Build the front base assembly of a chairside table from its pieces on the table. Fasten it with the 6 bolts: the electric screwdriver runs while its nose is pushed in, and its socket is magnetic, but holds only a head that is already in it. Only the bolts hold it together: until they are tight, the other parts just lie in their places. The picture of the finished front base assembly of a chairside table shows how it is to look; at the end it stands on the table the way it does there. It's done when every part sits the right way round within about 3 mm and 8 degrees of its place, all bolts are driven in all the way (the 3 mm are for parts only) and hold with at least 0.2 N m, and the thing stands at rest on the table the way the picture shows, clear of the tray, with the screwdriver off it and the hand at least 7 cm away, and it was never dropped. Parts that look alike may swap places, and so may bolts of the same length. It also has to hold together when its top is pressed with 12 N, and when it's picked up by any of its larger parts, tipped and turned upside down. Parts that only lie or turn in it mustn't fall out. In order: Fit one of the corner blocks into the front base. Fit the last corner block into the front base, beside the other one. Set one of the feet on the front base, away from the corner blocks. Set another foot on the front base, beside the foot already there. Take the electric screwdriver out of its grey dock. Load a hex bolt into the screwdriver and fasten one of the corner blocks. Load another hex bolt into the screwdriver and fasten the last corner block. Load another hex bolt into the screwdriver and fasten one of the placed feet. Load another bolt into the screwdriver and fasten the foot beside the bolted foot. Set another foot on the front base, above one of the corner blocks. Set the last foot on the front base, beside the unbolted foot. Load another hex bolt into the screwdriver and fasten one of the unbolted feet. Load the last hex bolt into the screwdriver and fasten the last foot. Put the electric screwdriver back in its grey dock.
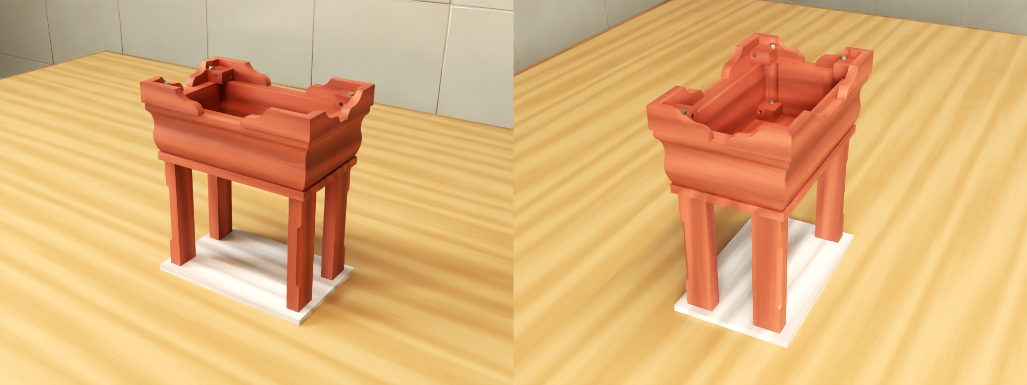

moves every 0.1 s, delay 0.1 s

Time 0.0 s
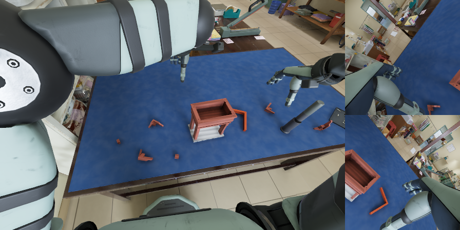C554 R584580332500600500488500599081t513490603i518589604m503589605r489590602e549503262 L505574352500600499512499401081t513510603i518411604m503411605r489410602e467517272 E494554

R499499499 L499499499
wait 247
E504499
E524497
E555492
E588487
E609484
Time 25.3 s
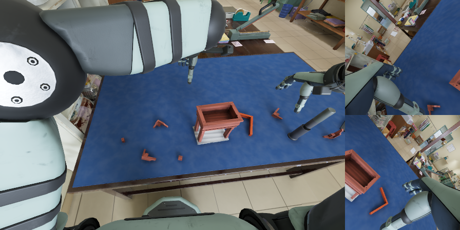C553 R593580324500600500497500600081t513490603i518589604m503589605r489590602e552503257 L516574351500600499503499400081t513510603i518411604m503411605r489410602e470517274 E499553

E612484
E595487
E563491
hold
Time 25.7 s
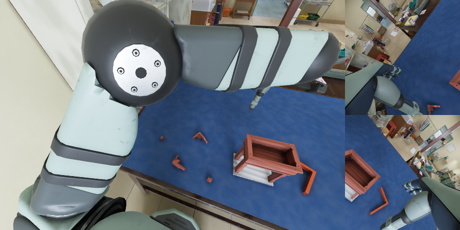C549 R625581272500600500542500591081t513490603i518589604m503589605r489590602e558504231 L567575331499600500458499409081t513510603i518411604m503411605r489410602e492518282 E526549

hold
hold
hold
hold
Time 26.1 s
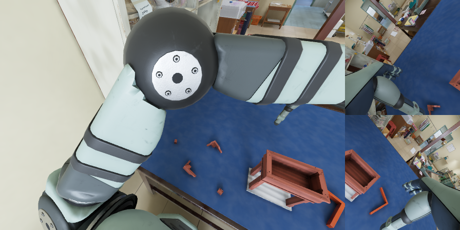C548 R628582257500600500552500586081t513490603i518589604m503589605r489590602e557504224 L578576322499600500448499414081t513510603i518411604m503411605r489410602e498518283 E532548

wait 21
E491500
E469500
E437500
E404500
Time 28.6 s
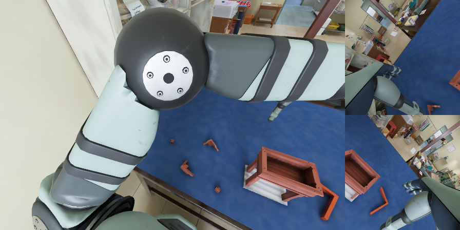C548 R626581267500600500545500589081t513490603i518589604m503589605r489590602e557504228 L571576328499600500454499411081t513510603i518411604m503411605r489410602e494518283 E528548

E378500
E361500
E357500
E366500
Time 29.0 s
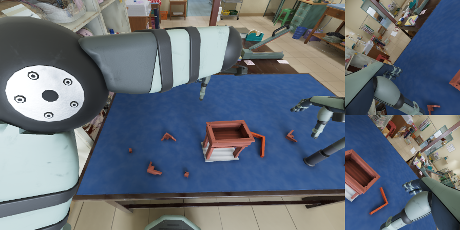C548 R591581325500600500494500600081t513490603i518589604m503589605r489590602e551504258 L513576351500600499506499400081t513510603i518411604m503411605r489410602e469518273 E498548

E388500
E419500
hold
hold
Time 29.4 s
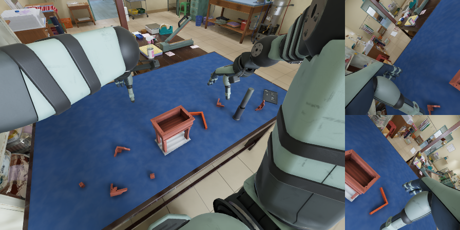C548 R538581356500600500449500586081t513490603i518589604m503589605r489590602e533504278 L457576343500600499550499414081t513510603i518411604m503411605r489410602e454518254 E471548

hold
hold
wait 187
Lm500501500
Li498500500m500516499r500509501
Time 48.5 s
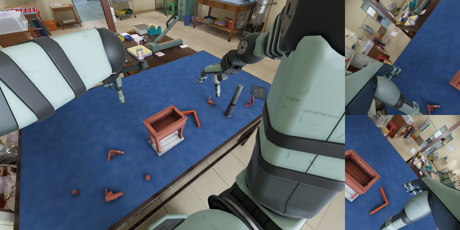C548 R533581358500600500446500584081t513490603i518589604m503589605r489590602e531504279 L452576341500600499554499416081t513510603i518411604m503411605r489410602e453518252 E468548

Li496500500m500537488r500536496
Li496500500m501547468r502553473
Li497500500m502535463r502543457
Lm501515474r502520463
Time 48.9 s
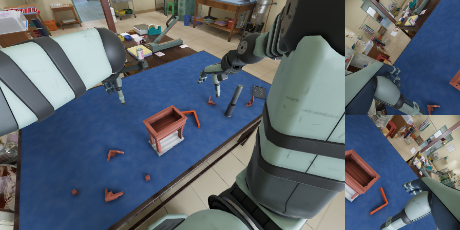C548 R533581358500600500446500584081t513490603i518589604m503589605r489590602e531504279 L452576341500600499554499416064t513510603i514411604m504456584r490458587e453518252 E468548

hold
Lm500501495r500501494
Lm500500496r500500496
Lr500499496
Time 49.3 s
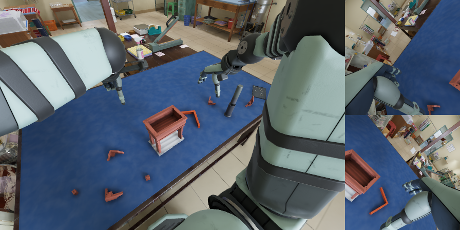C548 R533581358500600500446500584081t513490603i518589604m503589605r489590602e531504279 L452576341500600499554499416060t513511603i513411604m505464565r491467559e453518252 E468548

hold
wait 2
R500499499
R502500504500500501500
R503502510499500502500e503504518
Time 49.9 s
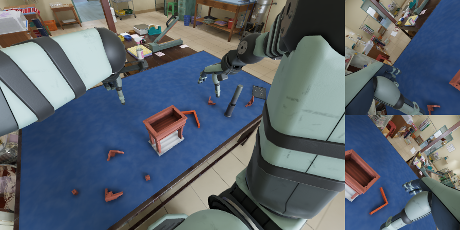C548 R533581358500600500446500584081t513490603i518589604m503589605r489590602e531504279 L452576341500600499554499416061t513511603i513411604m505463563r491466555e453518252 E468548

R505504517497500504500e506508529
R506504525495500508500e514512537
R508506532493500511500
R511509537492500514500
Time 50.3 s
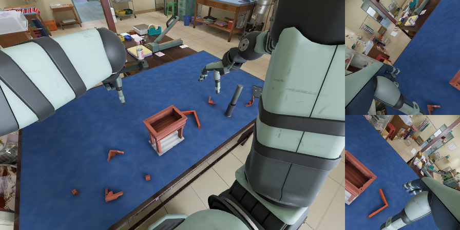C548 R535583366493600495446500584081t513490603i518589604m503589605r489590602e535508291 L452576341500600499554499416061t513511603i513411604m505463563r491466555e453518252 E468548

R513510541491500516500
R514511544490500517500
R513511542491500516500
R511510537493500513500 L499500498
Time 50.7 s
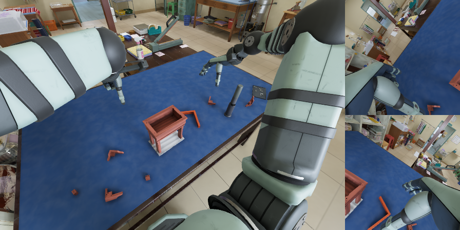C548 R539587384471593480445501584081t513490603i518589604m503589605r489590602e558522311 L452575341500600499554499416061t513511603i513411604m505463563r491466555e453518252 E468548

R509506527496501508500
R507503516499502504500
R502500505
hold
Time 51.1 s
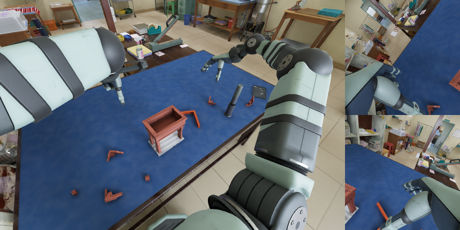C548 R542591396458587472446501584081t513490603i518589604m503589605r489590602e572543321 L452576341500600499554499416061t513511603i513411604m505463563r491466555e452518251 E468548

R499498498500500500500
hold
R500500499 L500500499
hold
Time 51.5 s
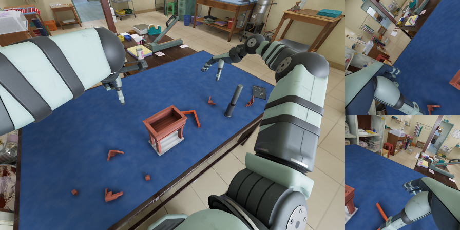C548 R543591397458586472446501584081t513490603i518589604m503589605r489590602e573544322 L452575341500600499554499416061t513511603i513411604m505463563r491466555e452518251 E468548

hold
hold
B500498500
B499493501
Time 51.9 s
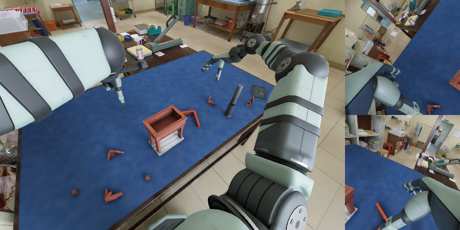C548 R543591397458586473446500584081t513490603i518589604m503589605r489590602e572544322 L452575341500600499554499416061t513511603i513411604m505463563r491466555e452518251 E468548

B497486501
B496479501
B495474502
B494469503
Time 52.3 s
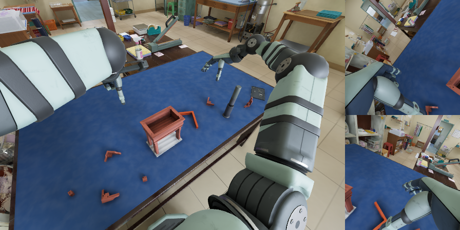C548 R543591397458587473446500584081t513490603i518589604m503589605r489590602e574544323 L453576341500600499554499416061t513511603i513411604m505463563r491466555e454518252 E468548

B492464503
B492459503
B491455504
B491451504
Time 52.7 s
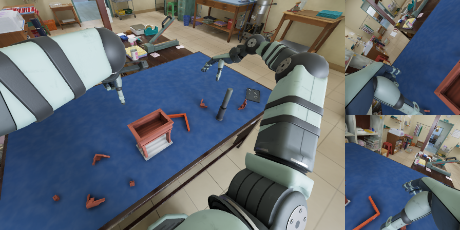C548 R543591397458587473446500584081t513490603i518589604m503589605r489590602e573544322 L453575341500600499554499416061t513511603i513411604m505463563r491466555e453518252 E468548

B490448504
B490446504
B489444504
B489443504
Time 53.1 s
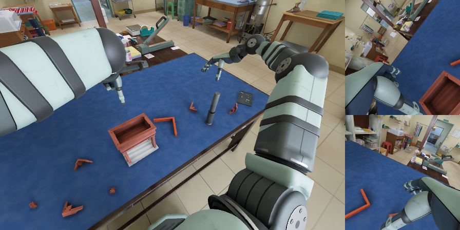C548 R543591397458586473446500584081t513490603i518589604m503589605r489590602e573544322 L452576341500600499554499416061t513511603i513411604m505463563r491466555e452518251 E468548

B489443505
B489443505
B489444504
B490446504
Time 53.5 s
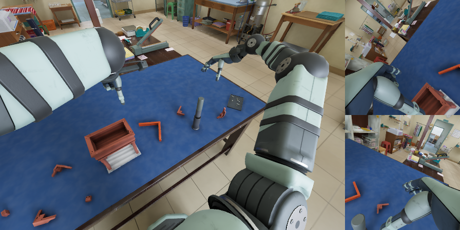C548 R543591397458586473446500584081t513490603i518589604m503589605r489590602e572544322 L452575341500600499554499416061t513511603i513411604m505463563r491466555e452518251 E468548

B490449504
B490451504
B491455504
B492459503
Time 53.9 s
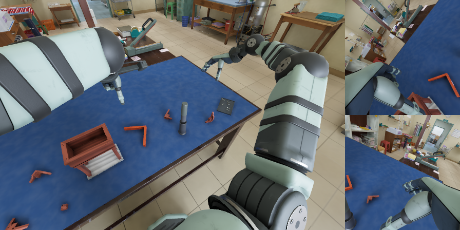C548 R542591397458586472446501584081t513490603i518589604m503589605r489590602e572544322 L452576341500600499554499416061t513511603i513411604m505463563r491466555e452518251 E468548

B493464503
B494469503
B495475502
B496480501
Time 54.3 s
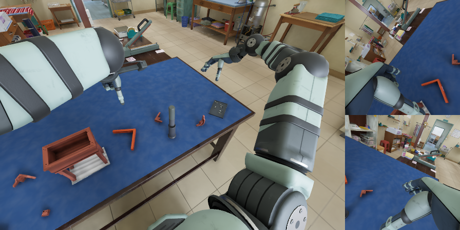C548 R542591397458586472446500584081t513490603i518589604m503589605r489590602e571544322 L452575341500600499554499416061t513511603i513411604m505463563r491466555e451518251 E468548

B498486501
B499493501
hold
hold
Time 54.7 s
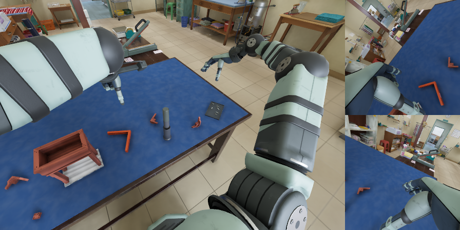C548 R542591397458586472446500584081t513490603i518589604m503589605r489590602e571544322 L452575341500600499554499416061t513511603i513411604m505463563r491466555e451518251 E468548

hold
hold
hold
hold
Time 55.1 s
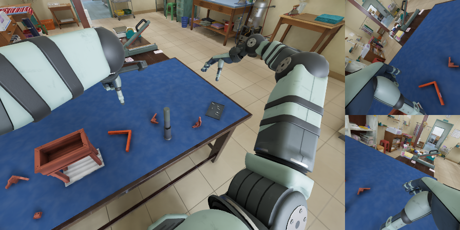C548 R543591397458587473446500584081t513490603i518589604m503589605r489590602e573544322 L452575341500600499554499416061t513511603i513411604m505463563r491466555e453518252 E468548

hold
hold
hold
hold
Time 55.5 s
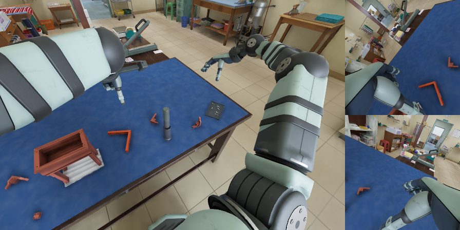C548 R543591397458586473446500584081t513490603i518589604m503589605r489590602e572544322 L452575341500600499554499416061t513511603i513411604m505463563r491466555e452518251 E468548

hold
E502500
E517500
E544500
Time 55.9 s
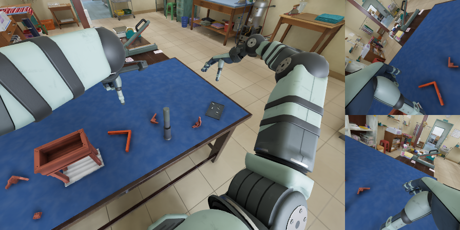C548 R543591397458586473446500584081t513490603i518589604m503589605r489590602e573544322 L452575341500600499554499416061t513511603i513411604m505463563r491466555e452518251 E468548

E576500
E607500
E631500
E645500
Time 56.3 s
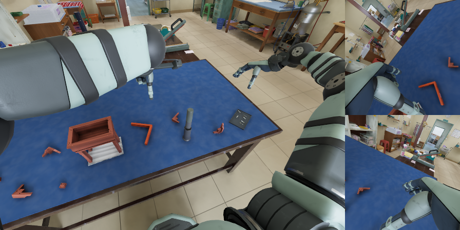C548 R586591379452586485471500596081t513490603i518589604m503589605r489590602e595544299 L484575350500600499529499404061t513511603i513411604m505463563r491466555e460518264 E484548

E647500
E639500
E620500
E592500
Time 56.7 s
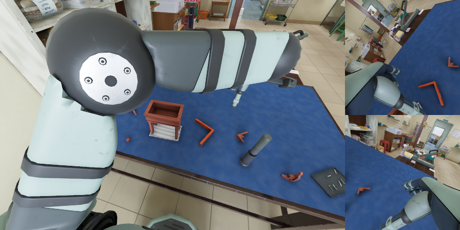C548 R657591299452586516533500594081t513490603i518589604m503589605r489590602e617544230 L558576336499600499467499406061t513511603i513411604m505463563r491466555e487518281 E520548

E557500
hold
hold
hold
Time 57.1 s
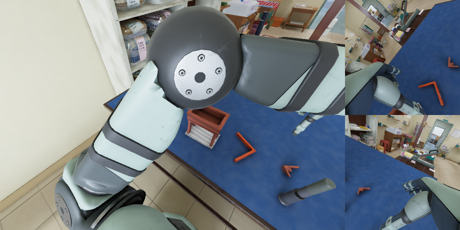C548 R671591246460586531561500579081t513490603i518589604m503589605r489590602e610544193 L588576313499600500439499421061t513511603i513411604m505463563r491466555e503518283 E539548

hold
hold
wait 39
L494499502
L490499506499500500500t500499500i500501500
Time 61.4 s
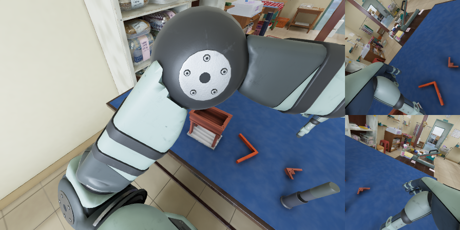C548 R671591244460586531562500578081t513490603i518589604m503589605r489590602e610544192 L589576312499600500438499422061t513511603i513411604m505463563r491466555e504518283 E539548

L484499510497501499500t500496501i500504501
L479501514494503498500t500493501i500507501
L473504519490505498500t500490501i500509501
L468507523486506497500t500489500i500510500
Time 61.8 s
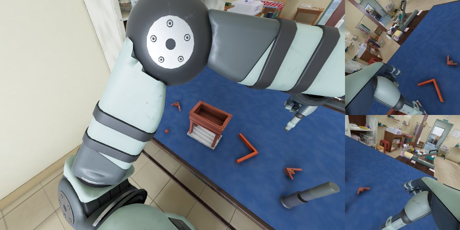C548 R671591244460586531562500578081t513490603i518589604m503589605r489590602e610544192 L582576317501600493435495424052t513505604i513417605m505463563r491466555e497516290 E539548

L464511526483507495500t500489500i500510500
L461515528481507493500t500489500i500510500
L460518528481507492500t500489500i500511500
L461518528481507492500t500495500i500505500
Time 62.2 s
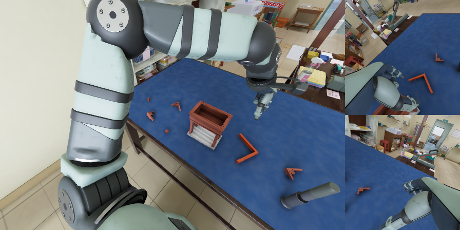C548 R671591244460586531562500578081t513490603i518589604m503589605r489590602e610544192 L566582327508594467427483434032t513491605i513430605m505463563r491466555e478518311 E539548

L461519527483506491500t500497500i500505500
L461520526484505490500t500498500i500504500
L462521525486504490500t500497500
L463522525487503490500t500499500
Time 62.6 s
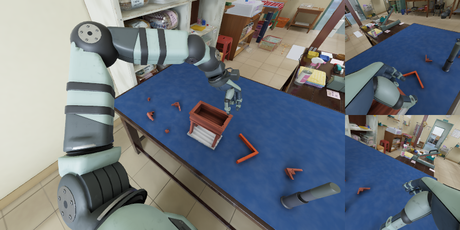C548 R671591244460586531562500578081t513490603i518589604m503589605r489590602e610544191 L550590338517581444419479446024t513486605i513437605m505463563r491466555e456532327 E539548

L464523524489502489500t501490498i501510498m500500498r500500499
L464524524491501489500t501480495i502519495m501500497r500500497
L463524524493500491500t499500500i499498500m501500500r500500501
L463523523495499492500m500500502
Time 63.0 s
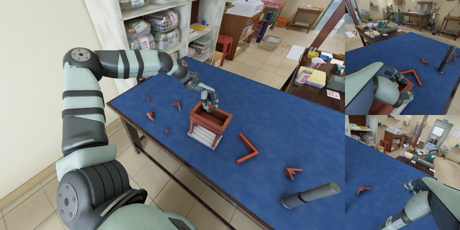C548 R671591244460586531562500578081t513490603i518589604m503589605r489590602e611545191 L535600348527568432414485451004t514473602i514450602m505463560r491466553e441547332 E539548

L464523523496498492500
L464524523498498493500
L465526523500498494500
L466527521501498496500
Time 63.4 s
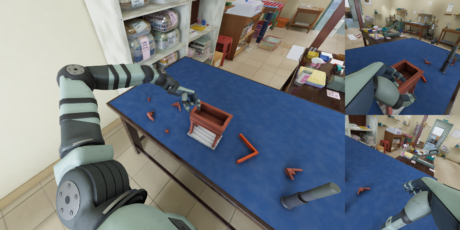C548 R671591244460586531562500578081t513490603i518589604m503589605r489590602e611544191 L520611358536561430414493449020t512483604i513438605m505463563r491466556e430558332 E539548

L467528520502498497500
L468529519503497498500
L468530518503498499500
L469531517504499500500
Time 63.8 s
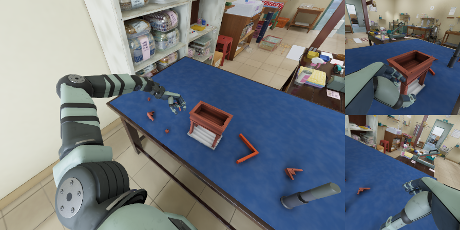C548 R671591244461586531562500578081t513490603i518589604m503589605r489590602e611545191 L506624367542562433416498446020t512484604i513438605m505463563r491466556e425565331 E539548

L470532516505499501500
L471533515505499502500
L473535514504500503500
L477537513504500503500
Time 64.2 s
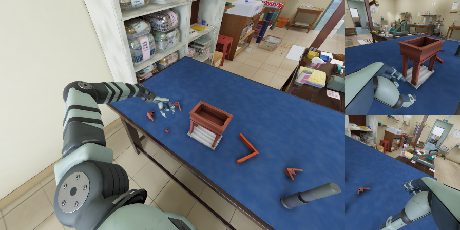C548 R672591244461586531562500578081t513490603i518589604m503589605r489590602e611545191 L492639375541567438416500445020t512484604i513438605m505463563r491466556e426571332 E539548

L480537510503500502500
L484534506502500501500
L489528502
L494521499
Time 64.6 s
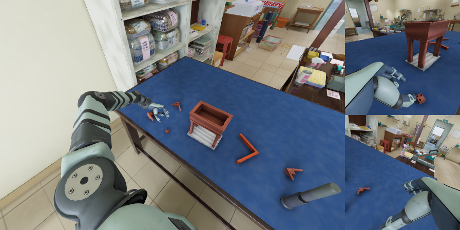C548 R671591244461587531562500578081t513490603i518589604m503589605r489590602e611544191 L484655379539570440416500445020t512484604i513438605m505463563r491466556e430583334 E539548

L497512498
hold
hold
hold
hold
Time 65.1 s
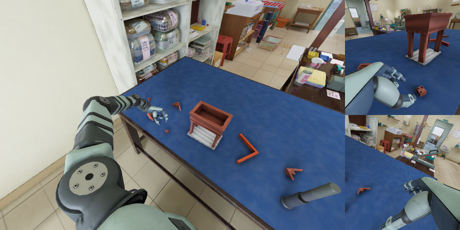C548 R671591244461586531562500578081t513490603i518589604m503589605r489590602e611544191 L483659379539570440416500445020t512484604i513438605m505463563r491466556e432588334 E539548

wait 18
L501502497
L504506494
L506508491501501501500
L506509490
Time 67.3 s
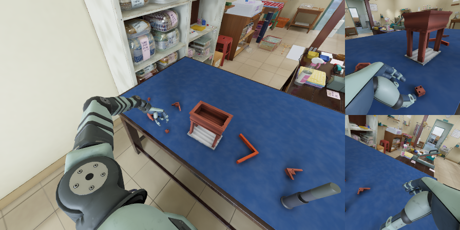C548 R671591244461587531562500578081t513490603i518589604m503589605r489590602e611544191 L485661377539570440416500445020t512484604i513438605m505463563r491466556e432588334 E539548

L506509490
L505509491
L504508492
L503507493
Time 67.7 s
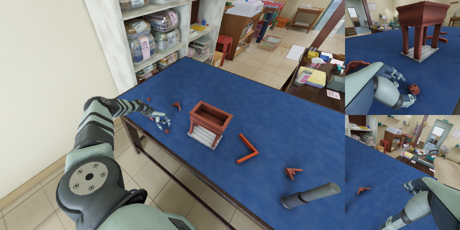C548 R671591244461586531562500578081t513490603i518589604m503589605r489590602e611544191 L487665374538571440416499446020t512484604i513438605m505463563r491466556e432588334 E539548

L503506493
L502505494
L501503496
L501502497t501499500i500499500
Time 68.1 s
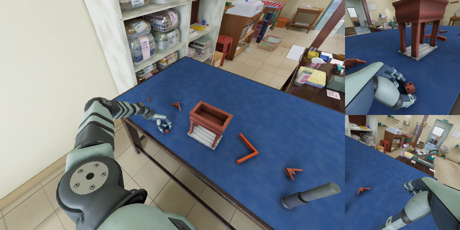C548 R671591244461586531562500578081t513490603i518589604m503589605r489590602e611544191 L489668371538571440416499446020t512484604i513438605m505463563r491466556e432589334 E539548

L501501497t501496500i500503500
Lt500495500i500506500
hold
Lt500496500
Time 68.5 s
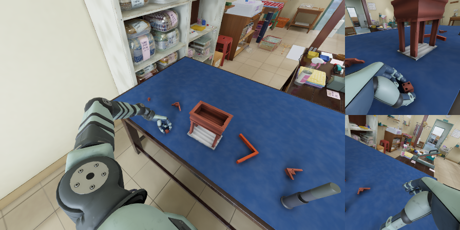C548 R671591244461586531562500578081t513490603i518589604m503589605r489590602e611544191 L489669370538571440416499446015t513480604i513442605m505463563r491466556e432590334 E539548

Lt500497500i500503500
Lt500497500i500503500
Li500502500m500500499r500500499
Lt501491498i501508498m500500498r500500498
